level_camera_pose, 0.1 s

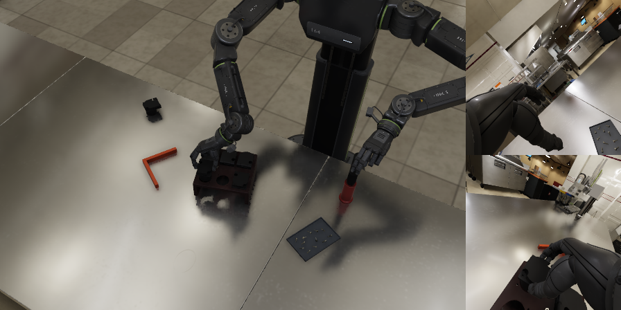R -96 1198 964, -9 96 -27, -98 -3 20, 45, tips 13 12 105, 20 69 105, 5 69 104, -8 36 47, -18 35 43. L 361 1038 834, -31 87 -39, 54 50 68, 69, tips 13 2 105, 20 -80 105, 6 -80 106, -8 -34 55, -18 -33 50. Base. Camera 1326, 0 76 65, 100 0 0
R476799491491596473402497520045t500500500i500500500m500500500r500500500l500500500 L590760459469587461554550568069t500500500i500500500m500500500r500500500l500500500 B500500500

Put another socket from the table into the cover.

R476800491490594469402496520030t502515498i499492499m501493499 Lr500500499l500500499
